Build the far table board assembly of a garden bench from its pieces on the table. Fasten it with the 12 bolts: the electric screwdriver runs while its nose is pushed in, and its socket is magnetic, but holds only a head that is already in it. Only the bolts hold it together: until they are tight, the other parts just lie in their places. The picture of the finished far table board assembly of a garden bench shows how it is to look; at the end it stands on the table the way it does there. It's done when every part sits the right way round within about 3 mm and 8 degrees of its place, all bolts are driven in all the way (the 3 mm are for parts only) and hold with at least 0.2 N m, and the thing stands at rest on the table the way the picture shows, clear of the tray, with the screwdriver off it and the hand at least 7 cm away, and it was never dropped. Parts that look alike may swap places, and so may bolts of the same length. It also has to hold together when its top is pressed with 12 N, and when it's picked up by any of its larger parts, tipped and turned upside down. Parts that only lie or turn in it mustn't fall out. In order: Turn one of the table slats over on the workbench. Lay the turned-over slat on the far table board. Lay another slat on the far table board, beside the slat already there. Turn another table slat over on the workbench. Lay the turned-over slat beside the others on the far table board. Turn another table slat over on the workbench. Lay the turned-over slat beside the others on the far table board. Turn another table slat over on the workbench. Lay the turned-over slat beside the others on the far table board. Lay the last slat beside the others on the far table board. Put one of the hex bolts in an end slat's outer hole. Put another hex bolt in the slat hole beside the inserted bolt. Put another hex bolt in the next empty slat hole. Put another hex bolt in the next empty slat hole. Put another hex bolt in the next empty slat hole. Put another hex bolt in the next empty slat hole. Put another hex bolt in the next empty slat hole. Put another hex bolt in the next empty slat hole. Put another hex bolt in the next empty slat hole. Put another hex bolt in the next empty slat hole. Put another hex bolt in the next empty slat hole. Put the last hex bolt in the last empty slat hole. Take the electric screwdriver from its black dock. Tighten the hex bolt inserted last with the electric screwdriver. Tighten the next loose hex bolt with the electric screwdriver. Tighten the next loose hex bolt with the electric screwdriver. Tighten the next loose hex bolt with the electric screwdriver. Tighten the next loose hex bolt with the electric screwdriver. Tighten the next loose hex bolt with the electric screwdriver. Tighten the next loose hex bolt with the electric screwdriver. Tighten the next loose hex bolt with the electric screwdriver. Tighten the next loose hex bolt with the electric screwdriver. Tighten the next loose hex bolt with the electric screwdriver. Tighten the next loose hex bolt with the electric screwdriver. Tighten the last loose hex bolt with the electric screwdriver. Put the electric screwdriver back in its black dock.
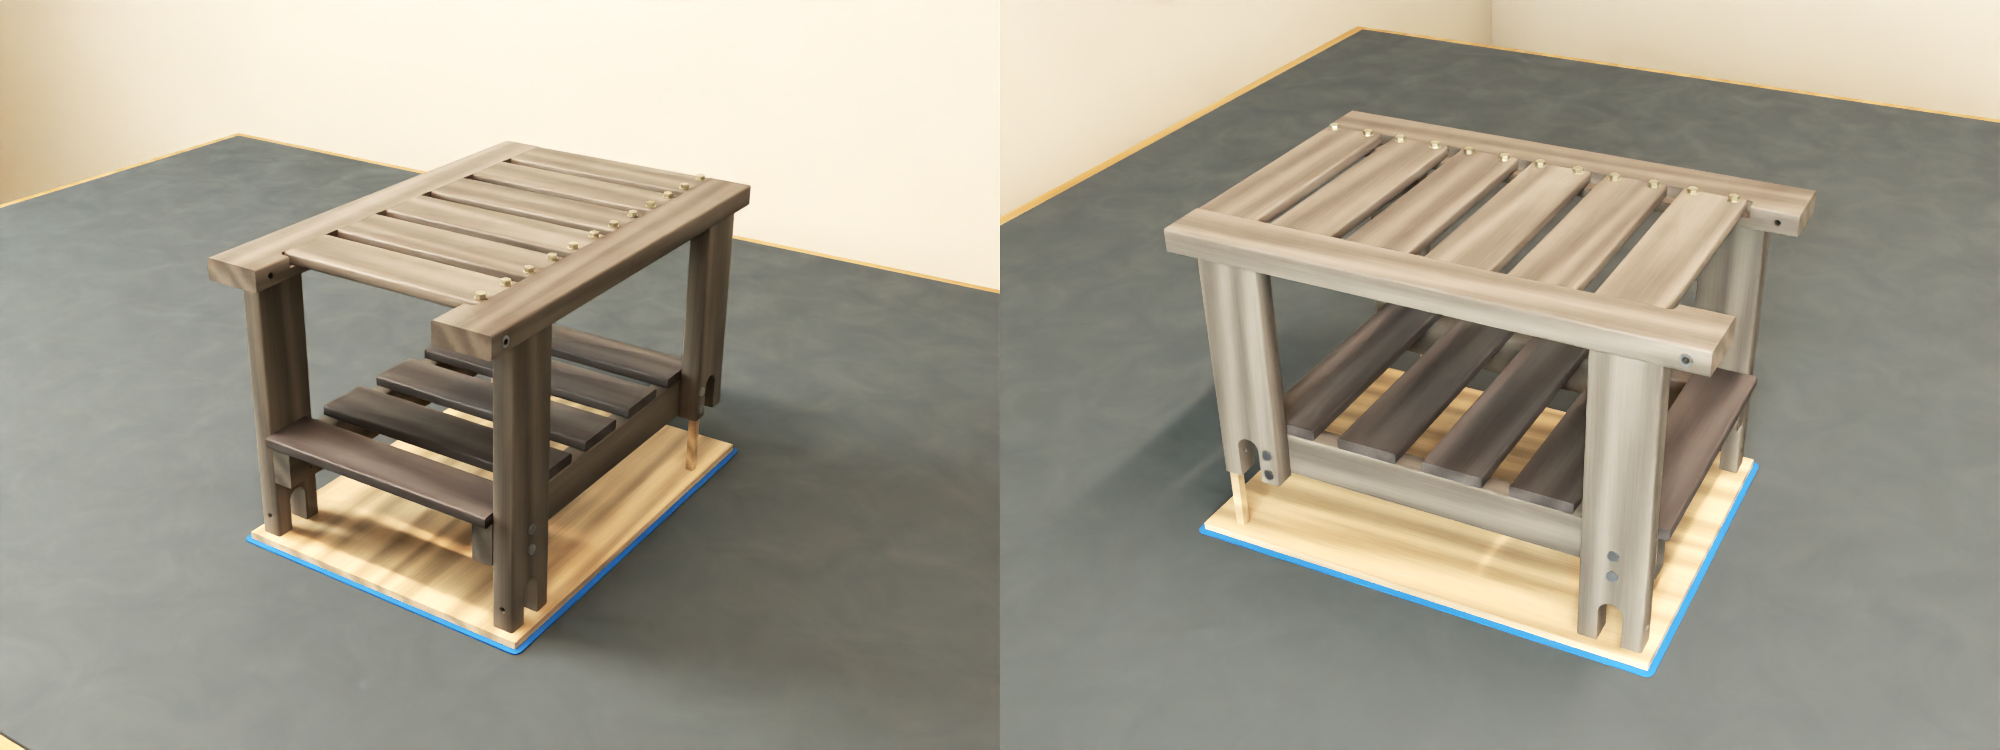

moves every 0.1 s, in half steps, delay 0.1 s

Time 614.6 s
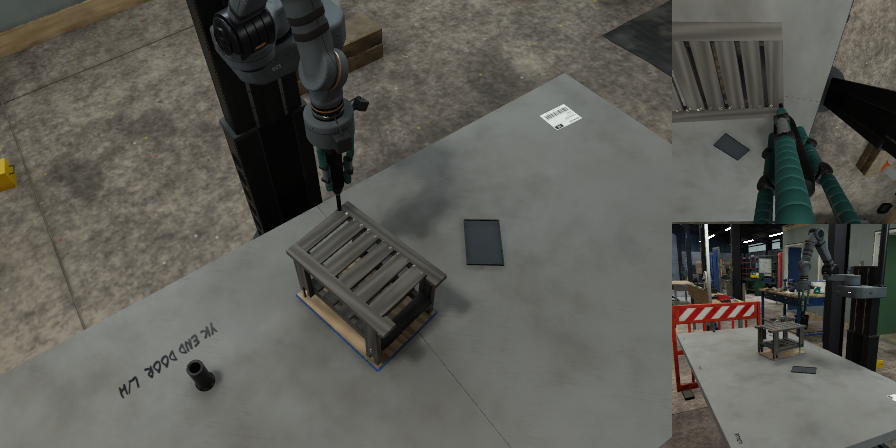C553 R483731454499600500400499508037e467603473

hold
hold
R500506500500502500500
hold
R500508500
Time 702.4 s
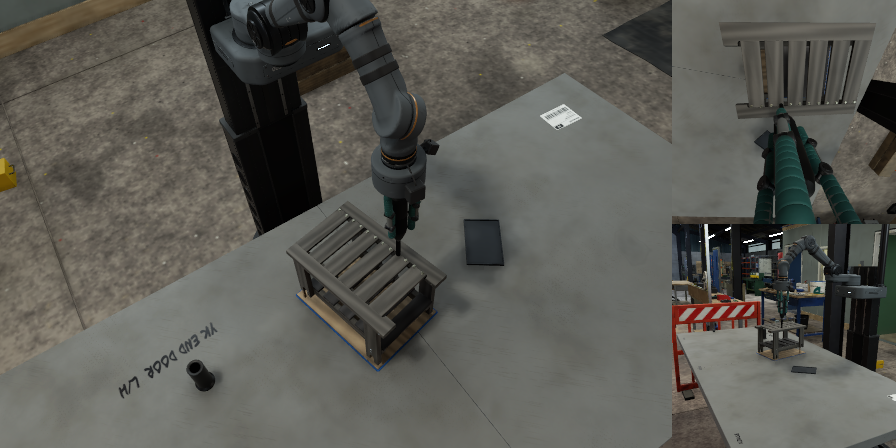C553 R516731420501600499400501508037e490620458

hold
hold
R500510500502502501500
hold
hold
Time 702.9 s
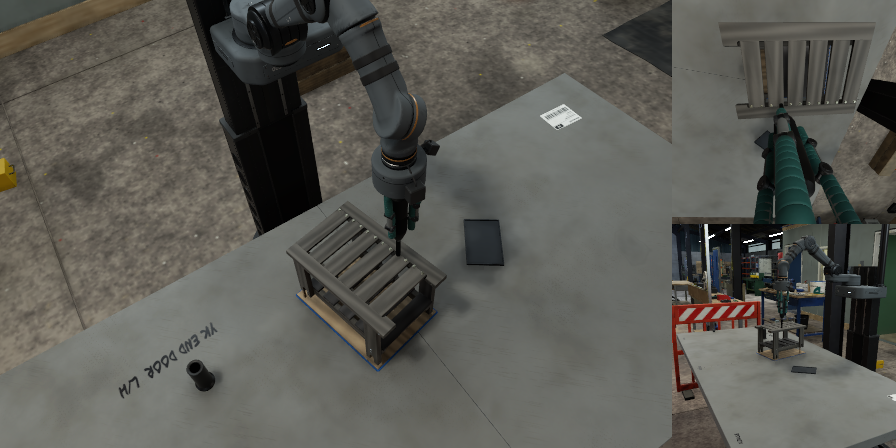C553 R516731419500600499400500509037e490620458

hold
hold
R500510500
hold
R500510500500502500500
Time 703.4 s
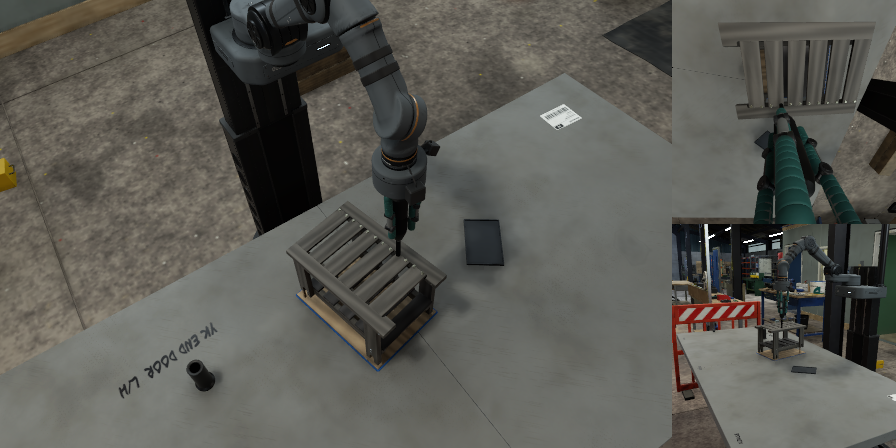C553 R516731419500600499400500509037e490620458

hold
hold
hold
R501500498
R501500498500500500500
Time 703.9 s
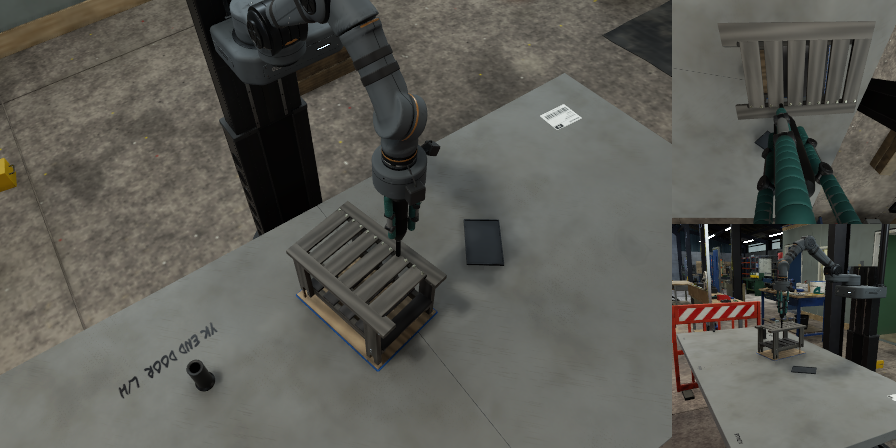C553 R516730419500600499401500510037e490620458

hold
hold
hold
hold
hold
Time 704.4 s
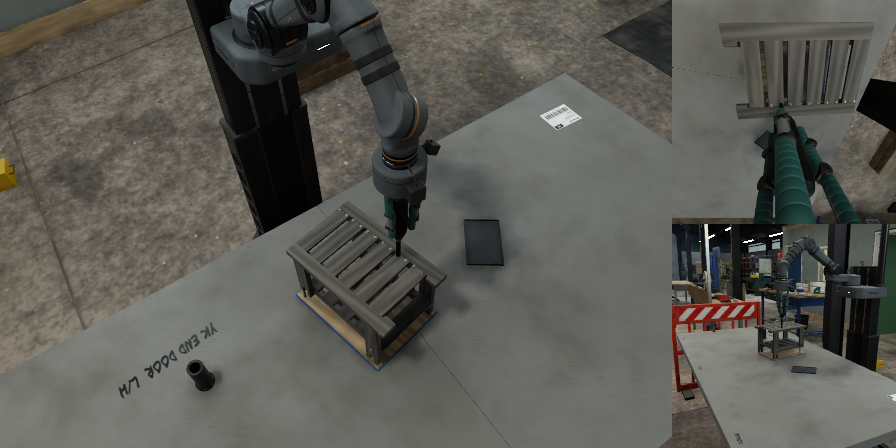C553 R516730419500600499400500510037e490620458

hold
hold
hold
hold
hold
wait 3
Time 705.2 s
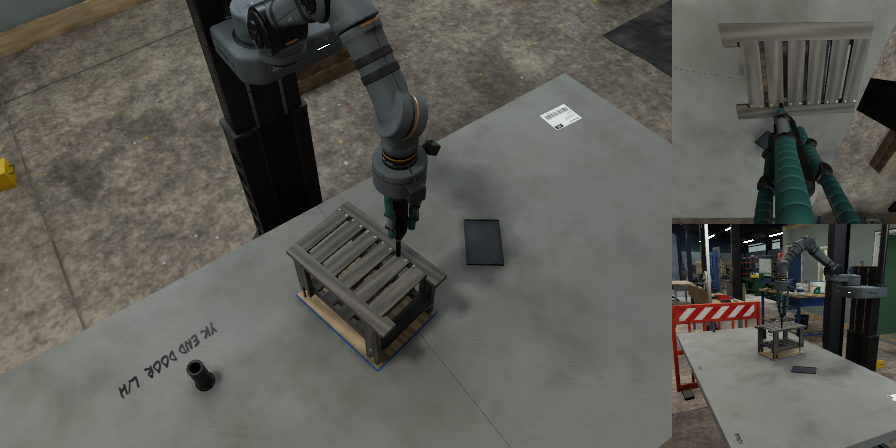C553 R516730419500600499400500510037e490620458

R501500498
R501490498
R501480498
R505476494
R507478491500498500500
R511488486
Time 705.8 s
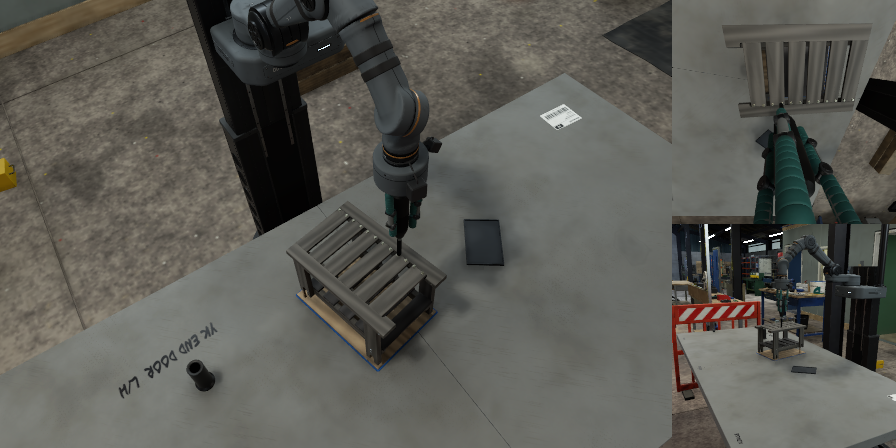C553 R516727418500600499400500510037e490619459

R513496483501498498500
R513500483
R510498487498498499500
hold
hold
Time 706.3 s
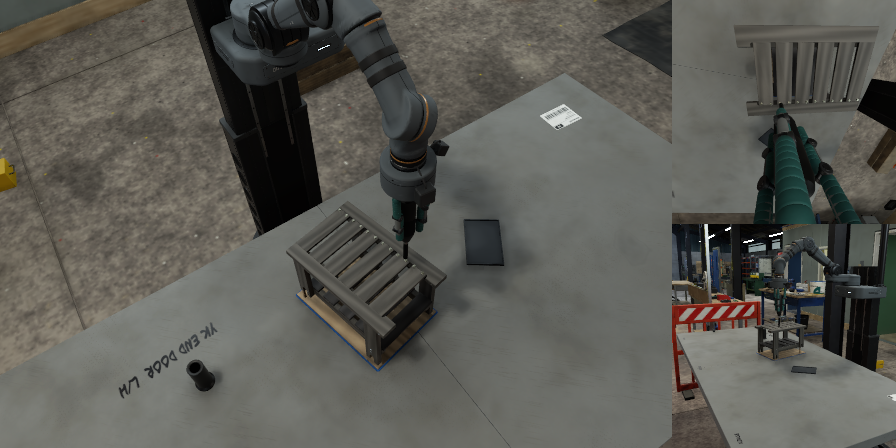C553 R520726415501600500400501508037e491622457

hold
R500498500
hold
hold
hold
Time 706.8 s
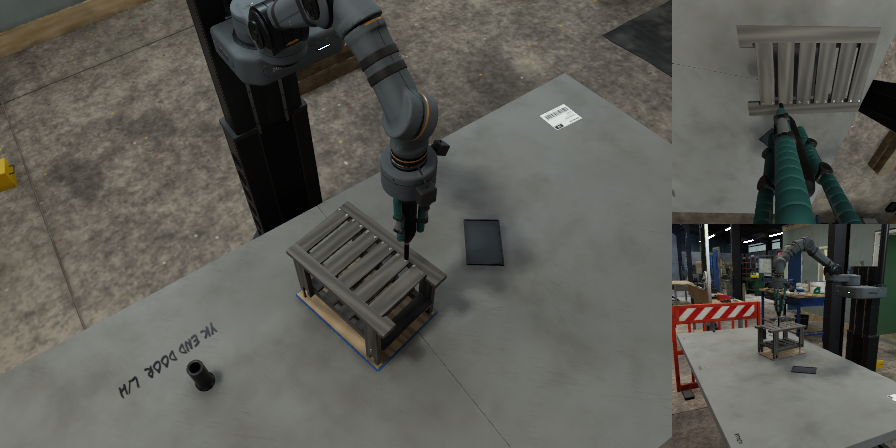C553 R520726415501600499400501508037e491622457

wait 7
R499502502
R499506502
R499508502
R499508502
R499508502
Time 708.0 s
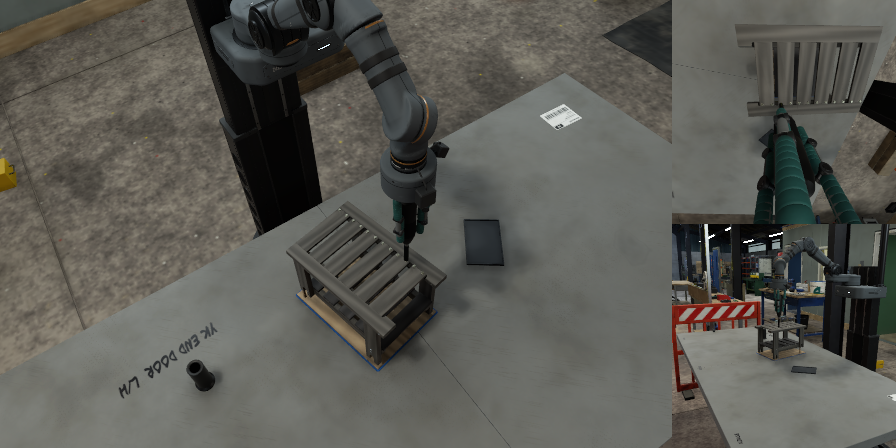C553 R520728415501600499400501508037e492622456

R499508502
R500510500
R500508500502500501500
R500506500
hold
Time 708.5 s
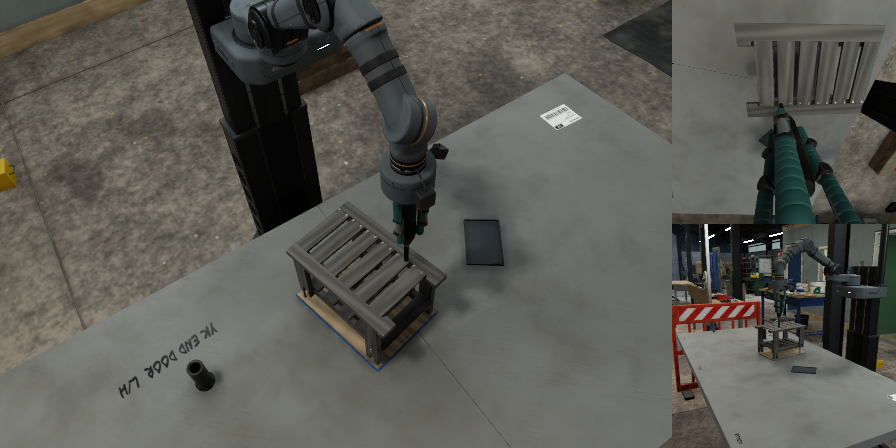C553 R520729415501600500400501507037e492623456

R499508502
hold
hold
hold
R502508501
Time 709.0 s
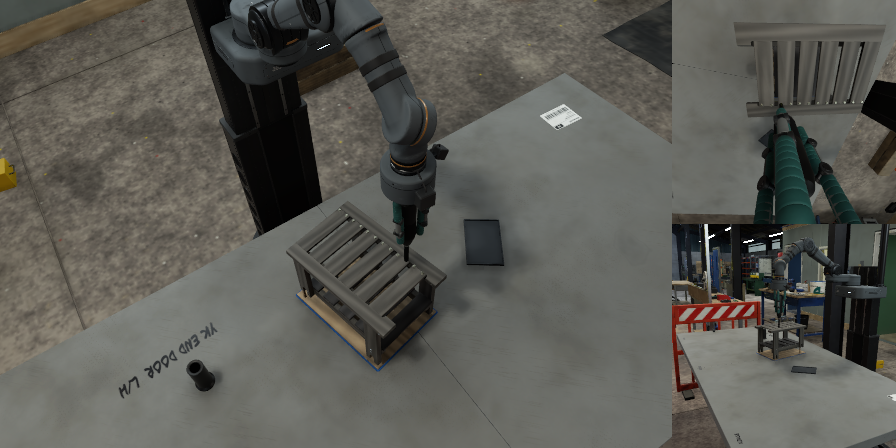C553 R520729415501600500400501507037e492623456

hold
hold
hold
hold
R499508502
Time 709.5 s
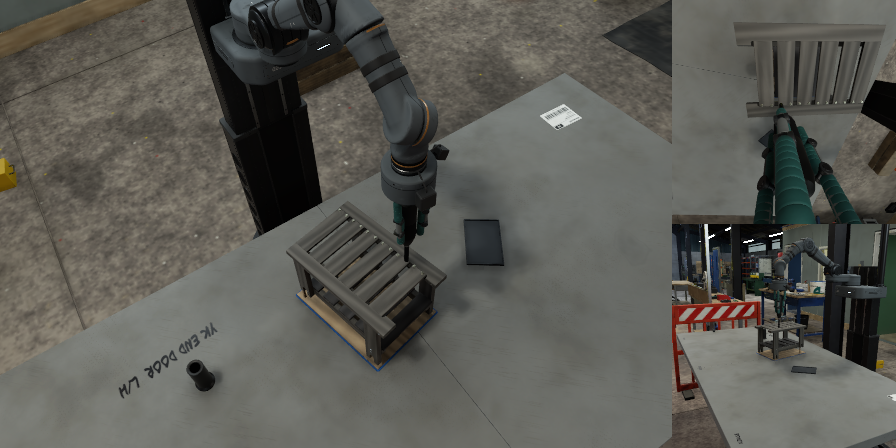C553 R520730415501600500400501508037e492623456

hold
hold
hold
hold
hold
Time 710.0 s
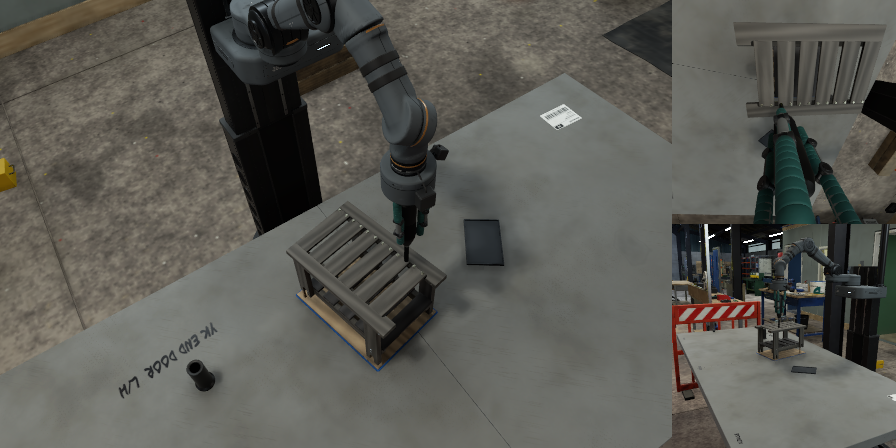C553 R520730415501600500400501507037e492623456

hold
hold
hold
hold
hold
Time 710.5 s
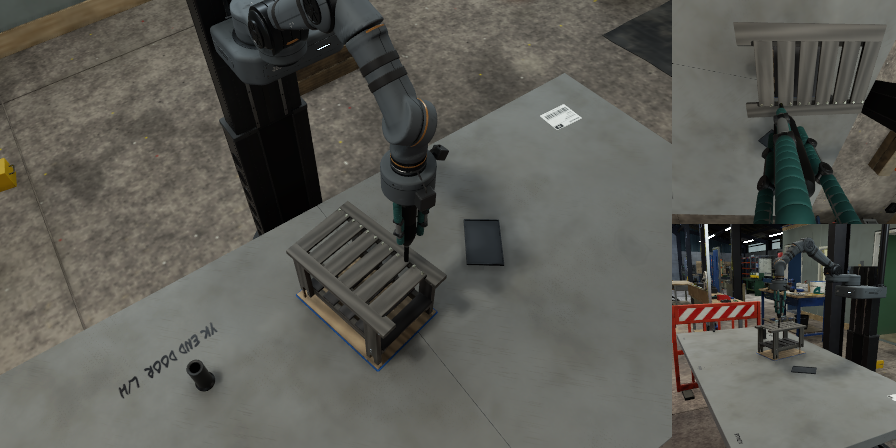C553 R520730415501600500400501507037e492623456

hold
hold
hold
hold
hold
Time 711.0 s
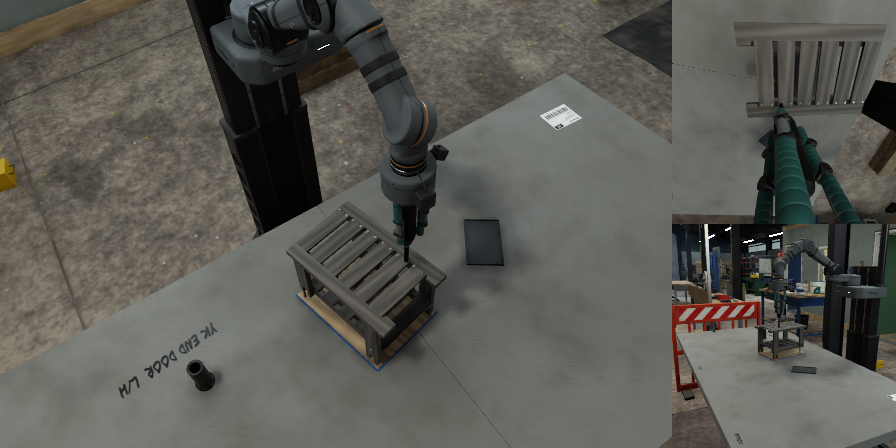C553 R520730415501600500400501507037e492623456

R500508500
hold
R499510502
hold
hold
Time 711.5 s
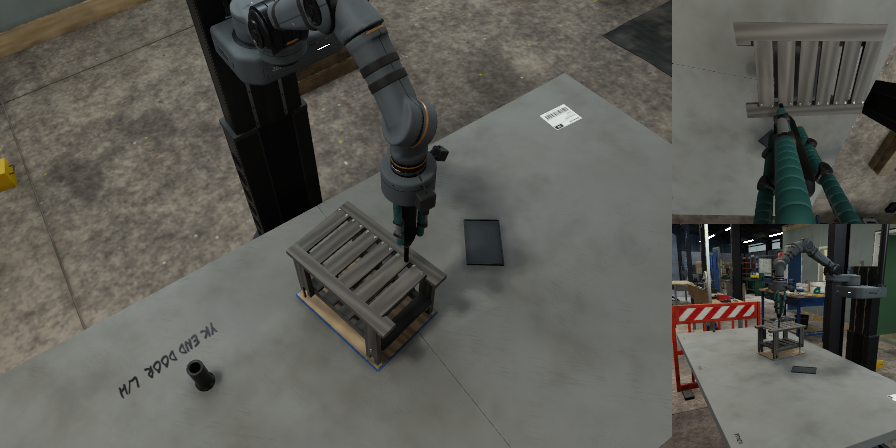C553 R520730415501600500400501508037e492624456

R502508501
R502510501502502501500
hold
R499510502
hold
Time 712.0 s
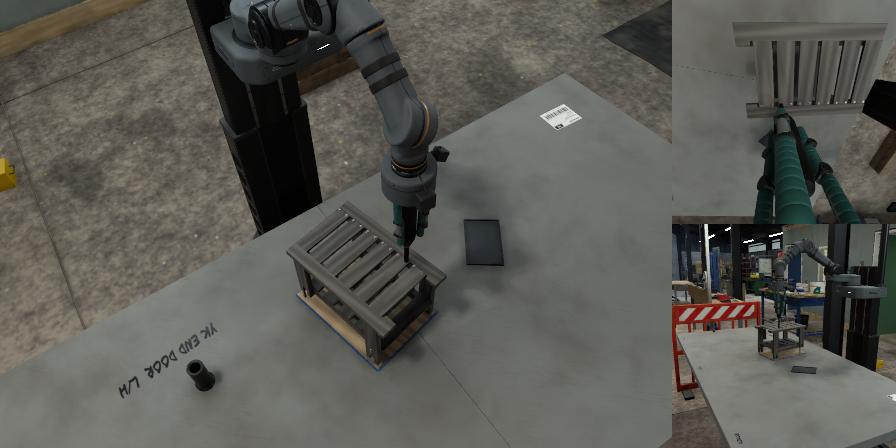C553 R520731415501600500400501508037e492624455

hold
hold
R502512501
R502510501500502500500
hold
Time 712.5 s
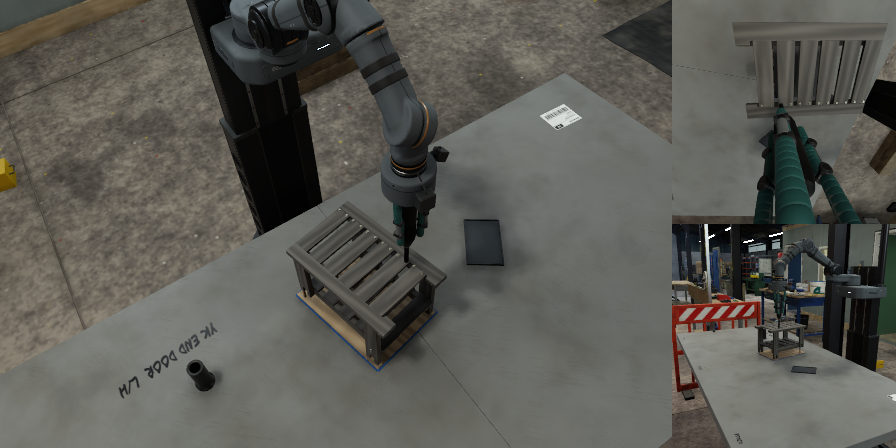C553 R520731415501600499400501509037e492624456

R500510500
R500512500502500501500
hold
hold
R499510502
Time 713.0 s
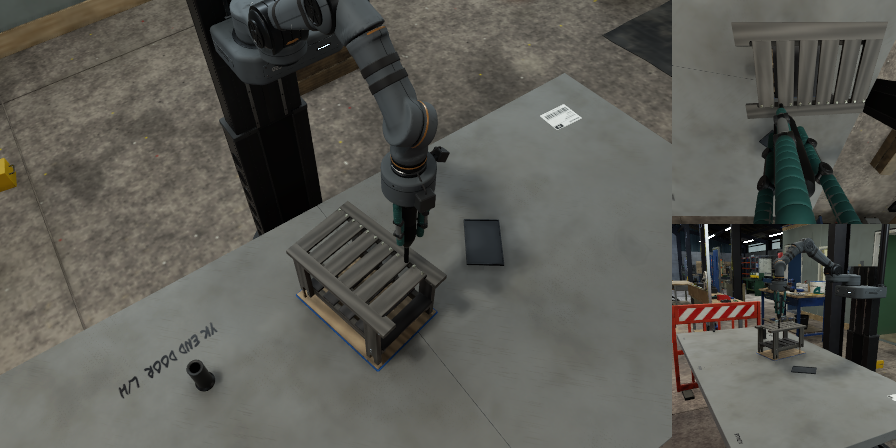C553 R520731415501600499400501509037e492624455

hold
R500510500502502501500
R501498498500500500500
hold
hold
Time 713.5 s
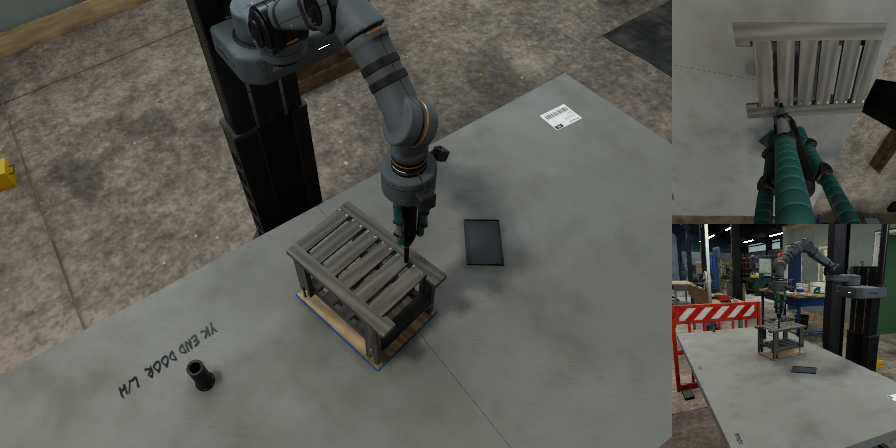C553 R520730415501600500400501508037e492624456

hold
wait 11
R500500500
R500490500
R501480498
R505474494
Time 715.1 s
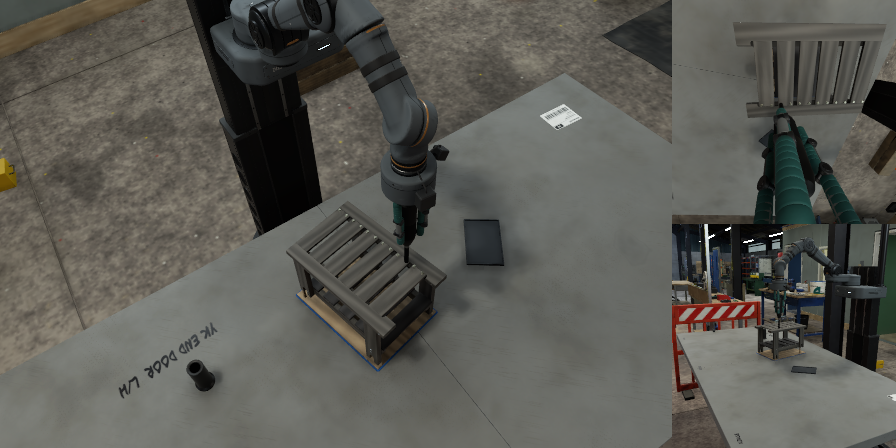C553 R520729415501600500400501508037e492623456

R510478490
R514490488
R517498485502498501500
R515500487
R510500490
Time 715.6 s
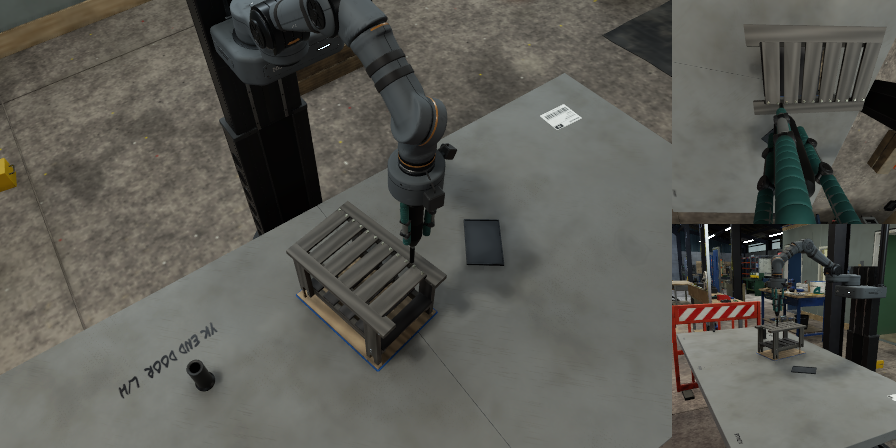C553 R523726411500600501400500507037e494626455

R504498495
R501496498
R500496500498500499500
hold
hold
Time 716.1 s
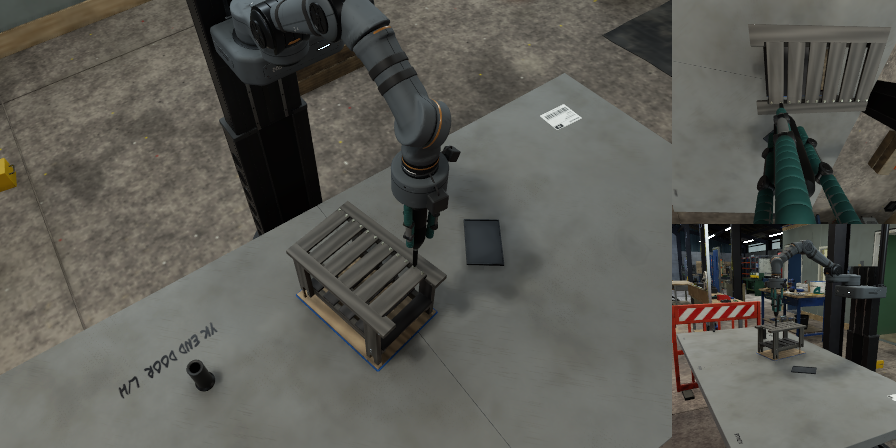C553 R524726411501600500400501507037e494627455

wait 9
R499498502
R499502502
R499506502
R499510502
R500508500
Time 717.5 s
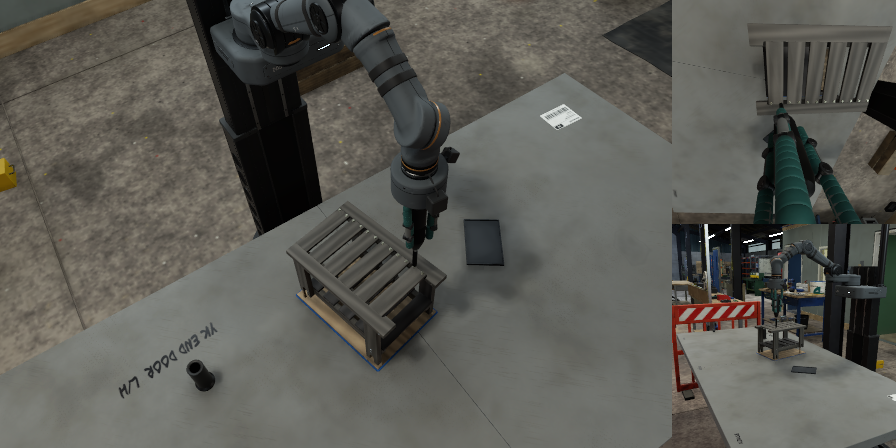C553 R524728411501600500400501507037e494627454

R500508500
R499510502
hold
hold
R500504500
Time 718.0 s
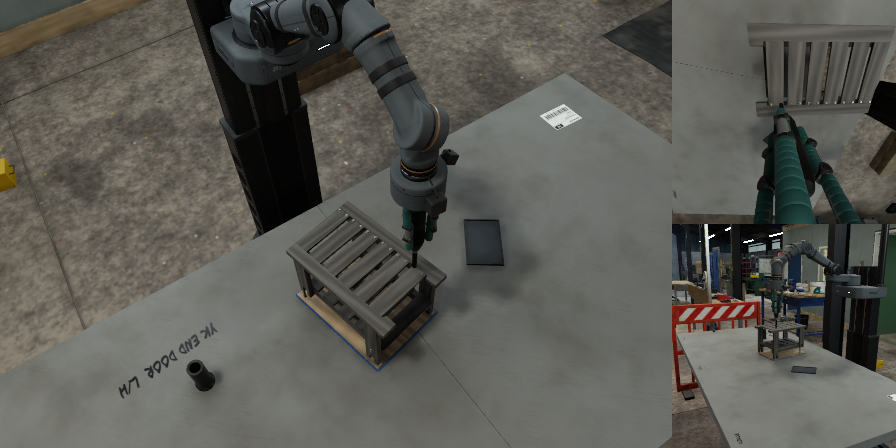C553 R524729411501600500400501507037e494628454

R500506500
R502508501
hold
hold
R500508500
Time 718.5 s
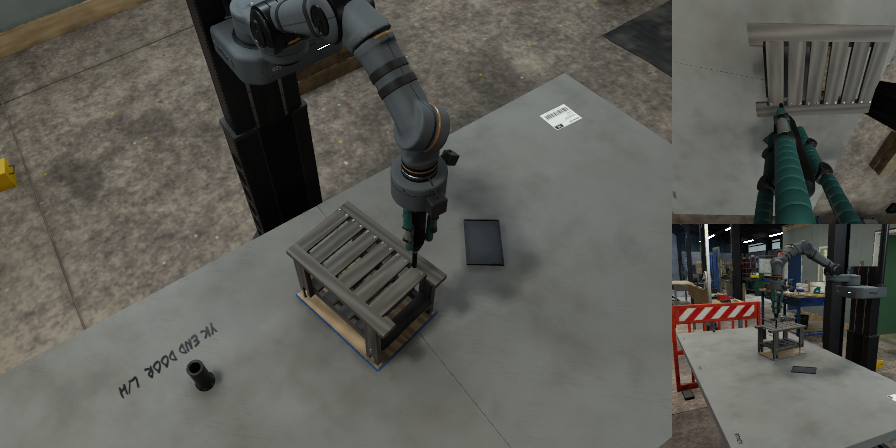C553 R524729411500600499400501507037e495628454

hold
hold
hold
R500508500
hold
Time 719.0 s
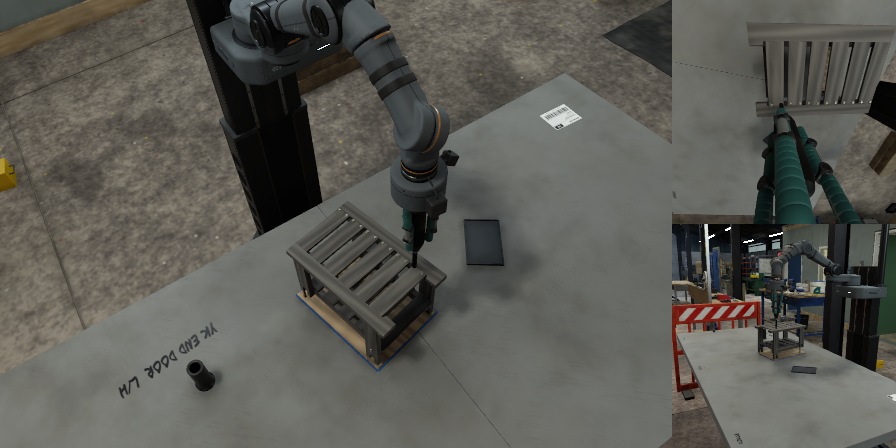C553 R524730411501600500400501507037e495628454

hold
hold
hold
hold
hold
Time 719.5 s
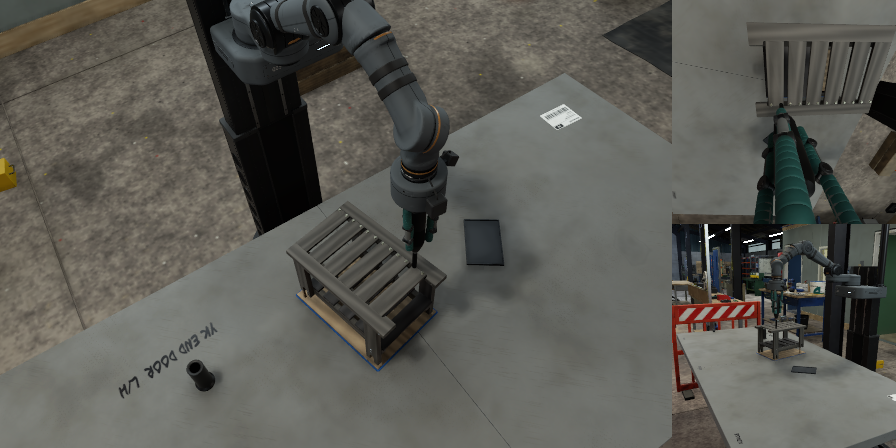C553 R524730411501600500400501507037e495628454

hold
R502508501
R502510501
hold
R500510500
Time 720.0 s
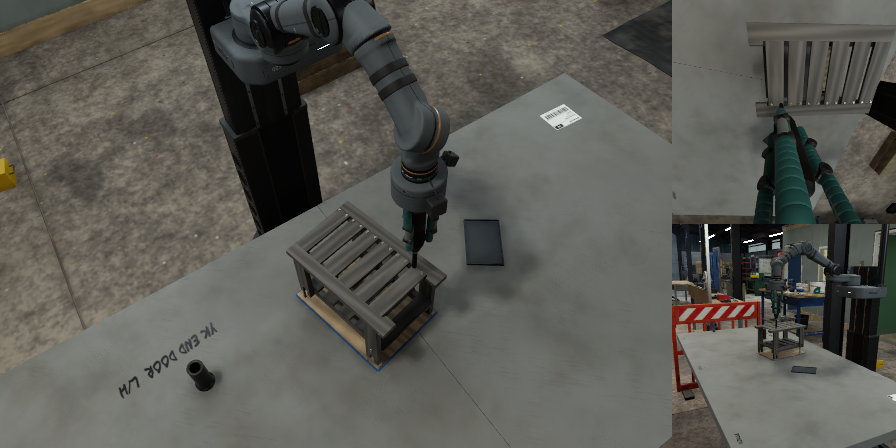C553 R524730411500600499400501507037e495628454

hold
R500510500
hold
hold
R500510500502502501500
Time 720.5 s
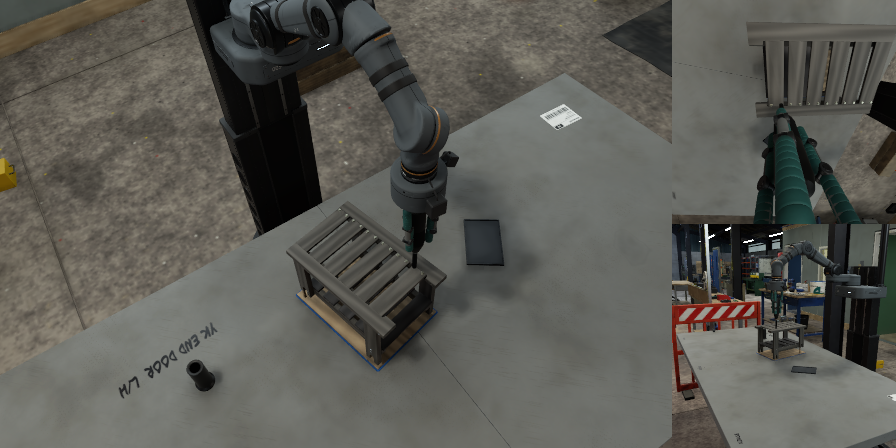C553 R524730411501600500400501507037e495628454

hold
R499512502
R499512502500500500500
R499510502
hold
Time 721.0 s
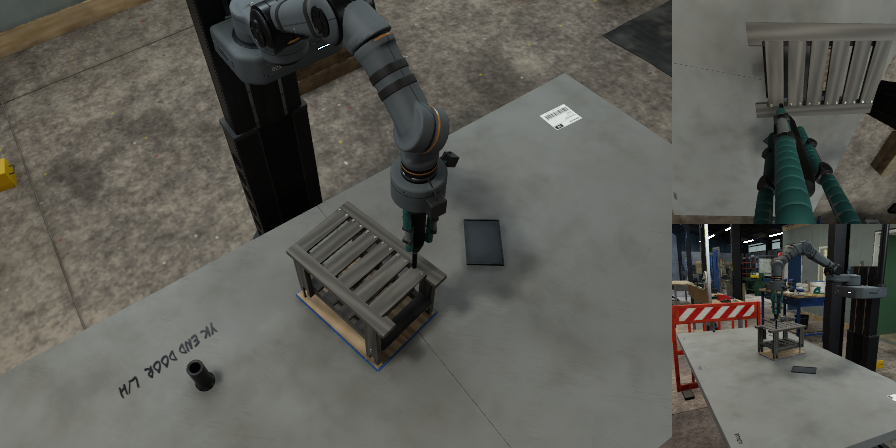C553 R524730411501600499400501508037e495628454

R500510500
R500512500
R499512502500502500500
hold
R500510500
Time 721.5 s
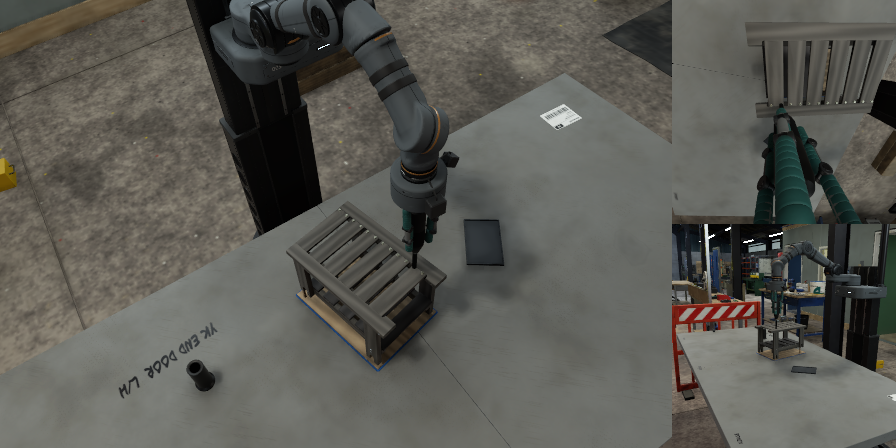C553 R524731411501600499400501509037e495628454

hold
R500512500
hold
hold
R500510500502502501500
